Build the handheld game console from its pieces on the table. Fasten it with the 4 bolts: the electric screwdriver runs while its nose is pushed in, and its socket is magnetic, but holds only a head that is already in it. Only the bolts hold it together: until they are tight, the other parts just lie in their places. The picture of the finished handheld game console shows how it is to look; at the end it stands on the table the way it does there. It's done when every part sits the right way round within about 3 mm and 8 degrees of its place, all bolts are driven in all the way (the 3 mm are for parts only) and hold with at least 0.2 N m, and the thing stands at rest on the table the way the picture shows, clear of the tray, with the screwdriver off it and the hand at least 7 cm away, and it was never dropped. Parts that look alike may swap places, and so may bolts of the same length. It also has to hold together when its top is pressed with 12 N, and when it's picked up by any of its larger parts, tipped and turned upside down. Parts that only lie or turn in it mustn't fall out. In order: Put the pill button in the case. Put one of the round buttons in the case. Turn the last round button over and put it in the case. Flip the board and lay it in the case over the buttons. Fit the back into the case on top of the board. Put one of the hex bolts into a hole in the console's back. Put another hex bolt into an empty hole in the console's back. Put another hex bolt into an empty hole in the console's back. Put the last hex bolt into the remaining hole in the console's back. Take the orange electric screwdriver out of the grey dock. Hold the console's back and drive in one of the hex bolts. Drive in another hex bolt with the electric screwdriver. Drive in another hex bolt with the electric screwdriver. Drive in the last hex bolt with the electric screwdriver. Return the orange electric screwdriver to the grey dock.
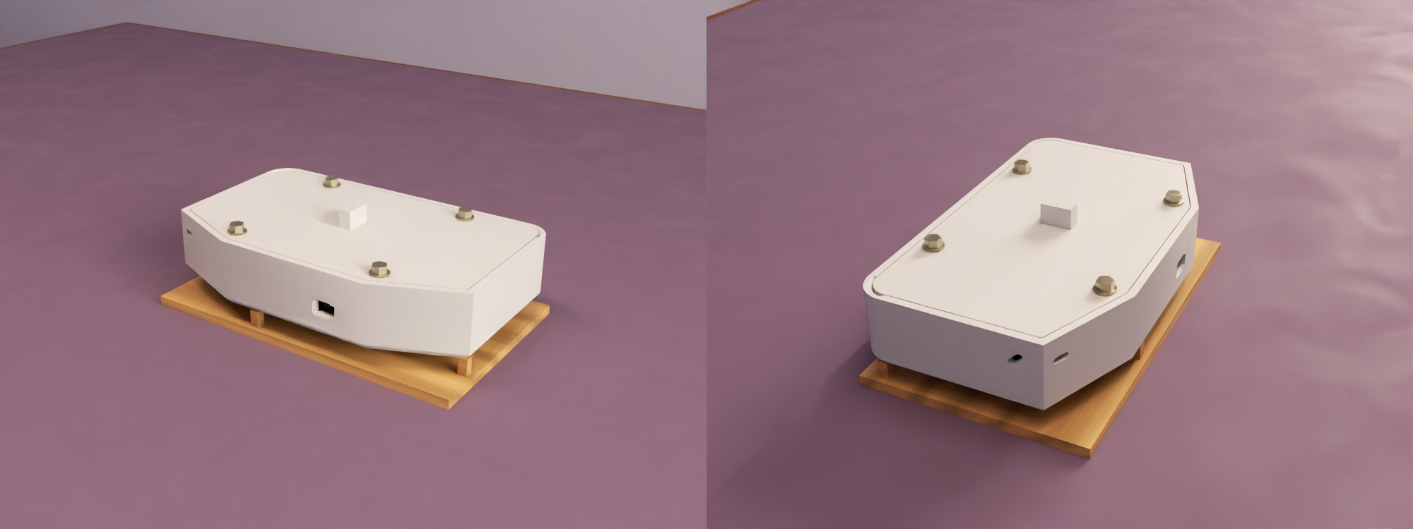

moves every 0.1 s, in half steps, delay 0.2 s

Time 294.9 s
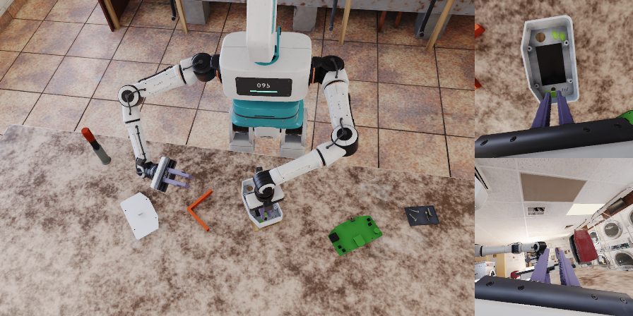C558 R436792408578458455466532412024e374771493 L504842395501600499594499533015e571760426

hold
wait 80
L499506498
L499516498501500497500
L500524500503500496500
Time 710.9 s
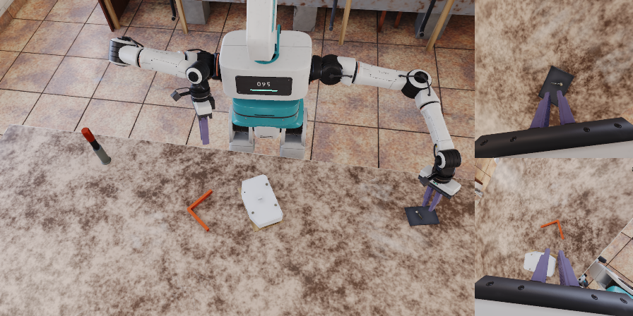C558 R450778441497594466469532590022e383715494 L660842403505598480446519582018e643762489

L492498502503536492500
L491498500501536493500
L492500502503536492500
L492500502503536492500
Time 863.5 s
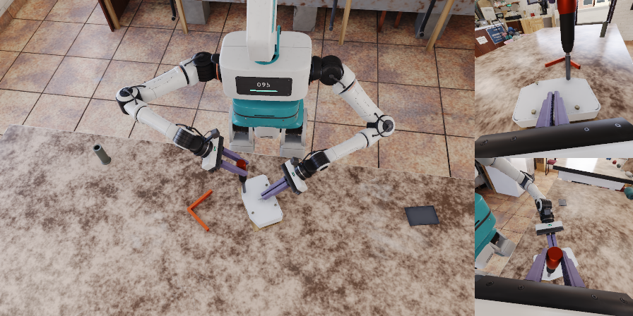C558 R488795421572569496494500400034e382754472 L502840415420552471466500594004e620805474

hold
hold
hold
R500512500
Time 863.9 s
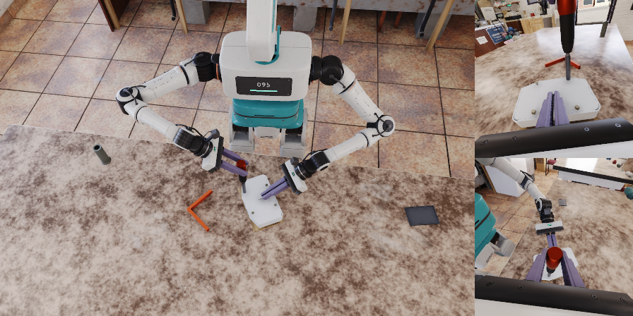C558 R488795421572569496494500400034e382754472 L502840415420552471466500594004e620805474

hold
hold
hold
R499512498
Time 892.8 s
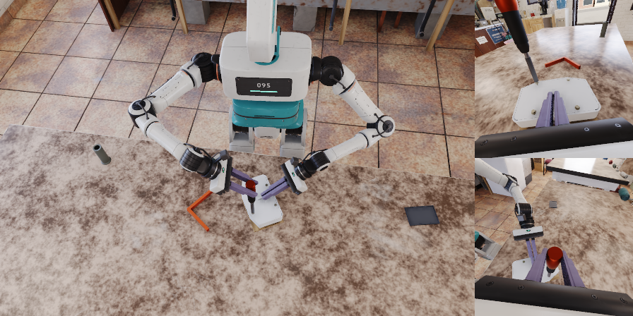C558 R497791397572569496494500400034e397753455 L502840415420552471466500594004e620805474

R499506498
R500508500
R500510500
R500514500
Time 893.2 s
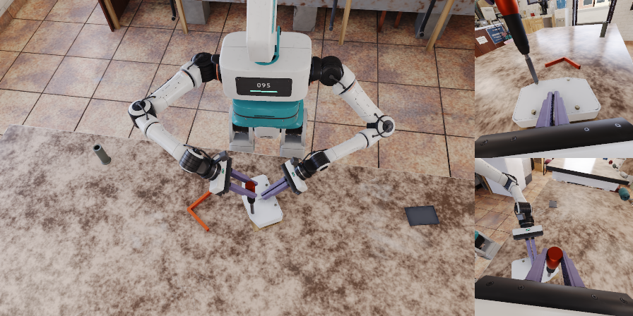C558 R496792397572569496494500400034e397753455 L502840415420552471466500594004e620805474

R500516500
R500518500
R499520498
hold
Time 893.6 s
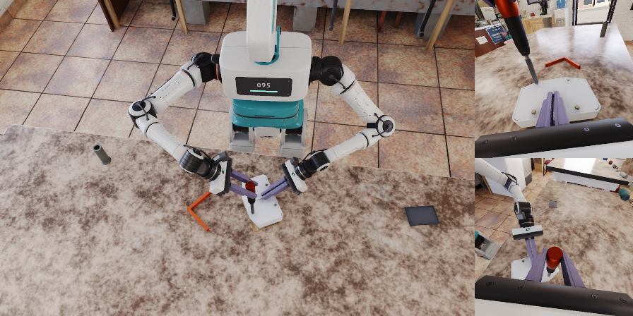C558 R497794397572569496494500400034e397754455 L502840415420552471466500594004e620805474

R500512500
R500514500
hold
hold
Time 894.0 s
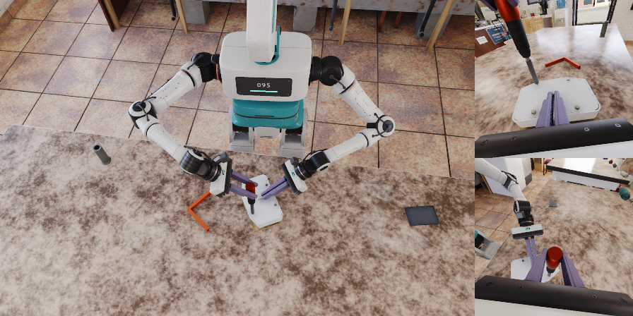C558 R497794397572569496494500400034e397754455 L502840415420552471466500594004e620805474

hold
hold
R500512500
hold
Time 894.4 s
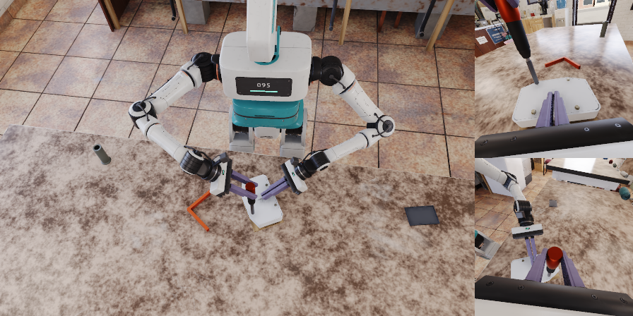C558 R497794397572569496494500400034e397754455 L502840415420552471466500594004e620805474

hold
R499512498
hold
R500512500
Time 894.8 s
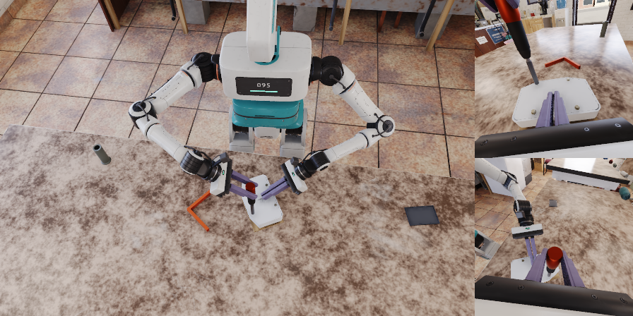C558 R497794397572569496494500400034e397755455 L502840415420552471466500594004e620805474

hold
R500512500
hold
hold
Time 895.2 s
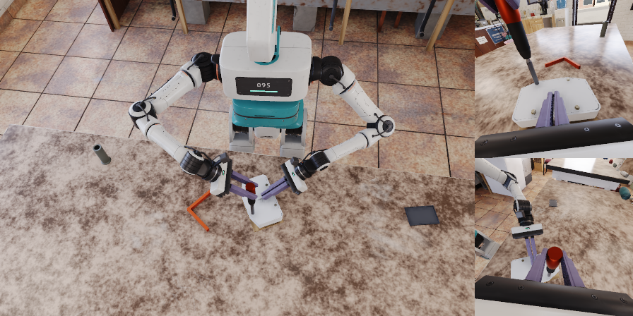C558 R497795397572569496494500400034e397755455 L502840415420552471466500594004e620805474

R500512500
hold
R500512500
hold
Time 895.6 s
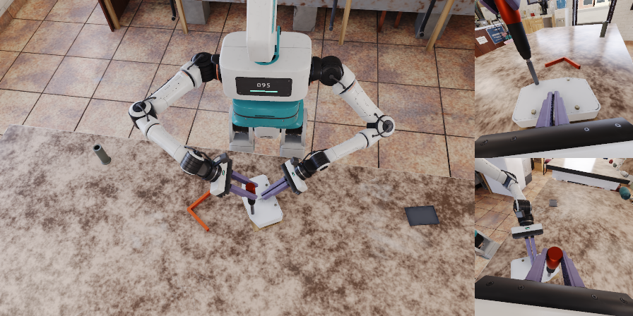C558 R497795397572569496494500400034e397755455 L502840415420552471466500594004e620805474

R500512500
hold
R500512500
hold
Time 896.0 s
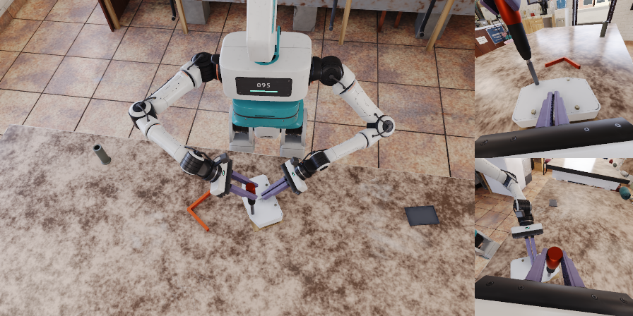C558 R497795397572569496494500400034e397755455 L502840415420552471466500594004e620805474

R500512500
hold
R499512498
R499512498
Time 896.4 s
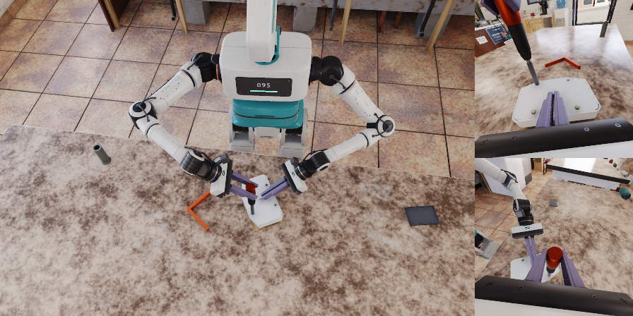C558 R497795397572569496494500400034e397755455 L502840415420552471466500594004e620805474

R499512498500502500500
hold
hold
hold
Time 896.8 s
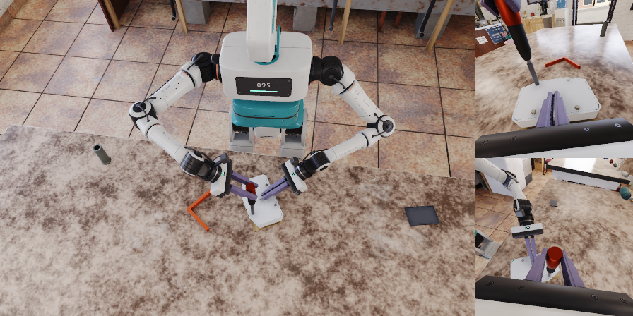C558 R497796397572569496494500400034e397755455 L502840415420552471466500594004e620805474

hold
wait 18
R499510498
R499486498
R500460500
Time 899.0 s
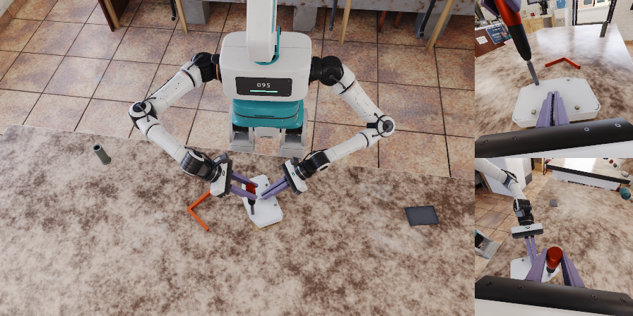C558 R497796397572569496494500400034e397755455 L502840415420552471466500594004e620805474

R502462499
R500480500
hold
hold
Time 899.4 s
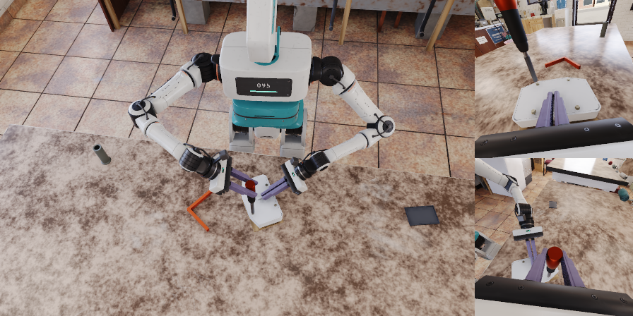C558 R497790397572570496494500400034e397752455 L502840415420552471466500594004e620805474

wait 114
R503498501
R511494506
R527490510
R548488517
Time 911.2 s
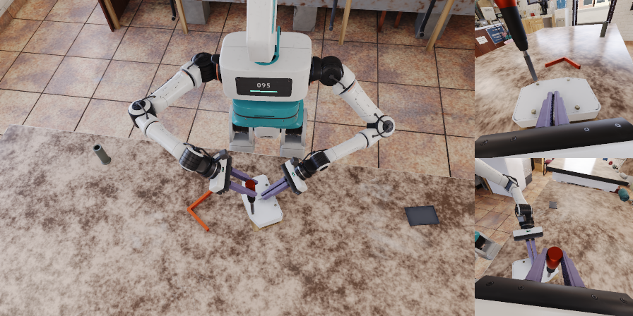C558 R497789397572569496494500400034e397752455 L502840415420552471466500594004e620805474

R566490524
R574498527
R570506527e530486479
R551512520
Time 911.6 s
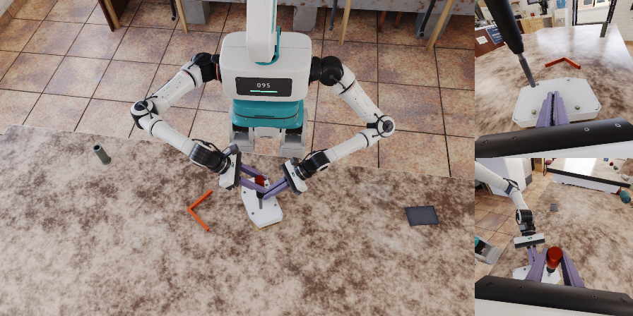C558 R509787402572569496495500400034e403750451 L502840415420552471466500594004e620805474

R532514512
R513512505
R503504501
hold
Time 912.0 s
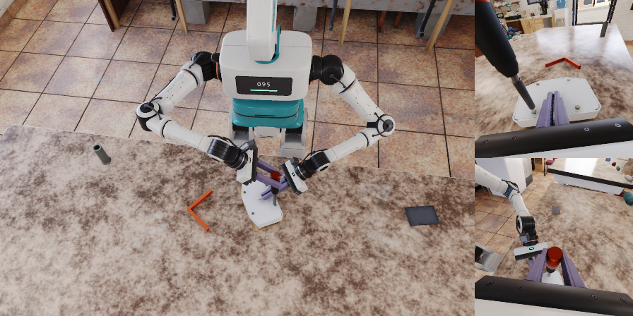C558 R519791406572569496495500400034e406749449 L502840415420552471466500594004e620804474

R499500498
hold
hold
hold
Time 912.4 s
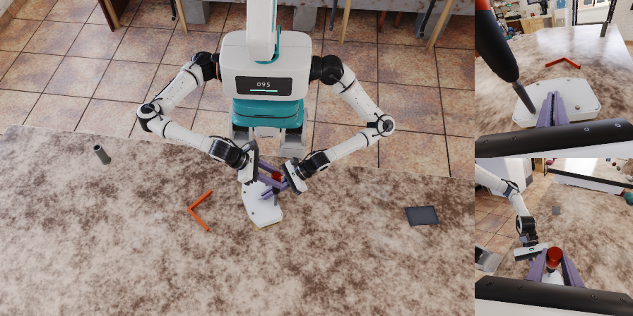C558 R519791406572569496494500400034e406749448 L502840415420552471466500594004e620804474

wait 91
R497500499
R496502500
R496504500
R500506500
R500508500
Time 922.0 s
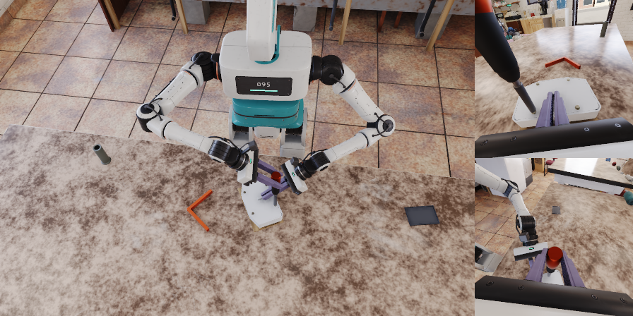C558 R519792406572569496494500400034e406750449 L502840415420552471466500594004e620804474

R500510500
R500512500
R500516500
R500518500
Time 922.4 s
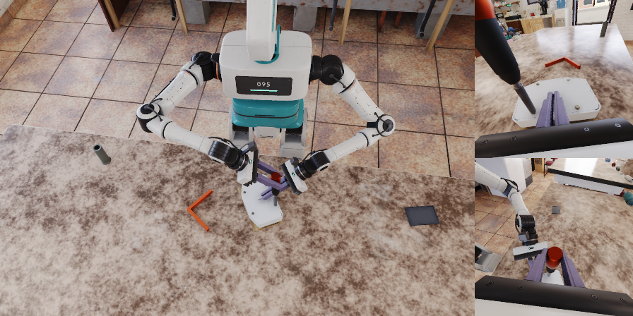C558 R519792406572569496494500400034e406750449 L502840415420552471466500594004e620804474

R499518498
R500518500
R500518500
hold
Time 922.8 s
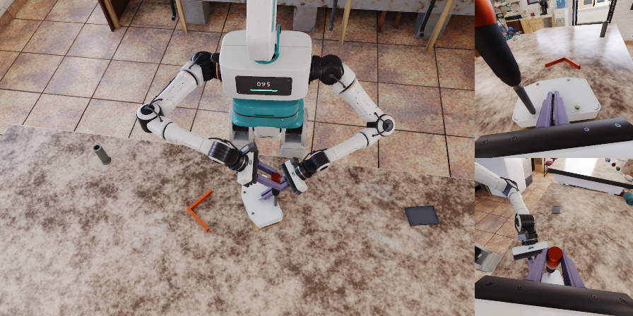C558 R519793406572569496494500400034e406751449 L502840415420552471466500594004e620804474

hold
R500518500
hold
R500514500
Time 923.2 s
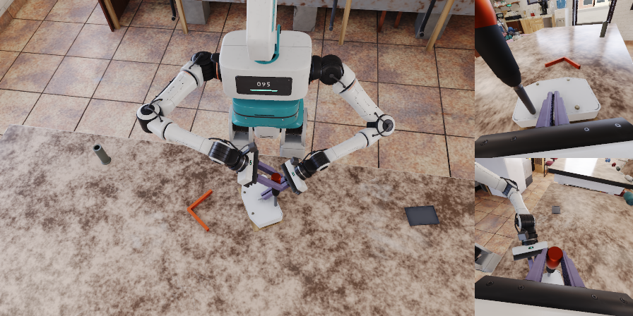C558 R519794406572569496494500400034e406751449 L502840415420552471466500594004e620804474

hold
hold
hold
R499512498
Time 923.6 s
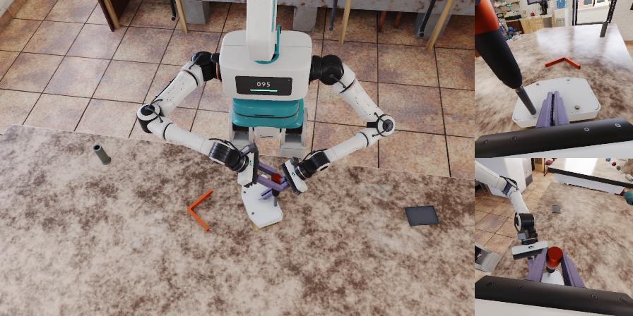C558 R519794406572569496494500400034e406751449 L502840415420552471466500594004e620804474

hold
R500512500
hold
R500512500
